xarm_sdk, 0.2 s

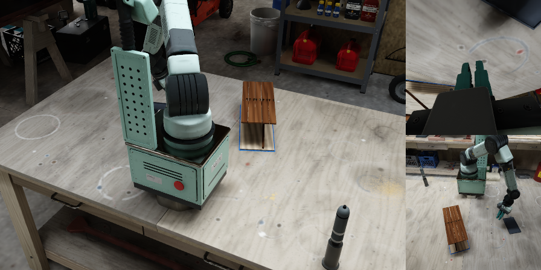R 379 239 97, 24 -28 -93, 64 77 -7, 10. Camera -927 -554 1003, 72 37 -58, 45 -89 -1
arm.set_servo_cartesian([379.0, 239.4, 96.6, -175.8, 21.5, 141.9])
arm.set_gripper_position(92)

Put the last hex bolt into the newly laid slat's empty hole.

arm.set_servo_cartesian([355.9, 280.8, 77.2, -177.5, 11.5, 152.9])
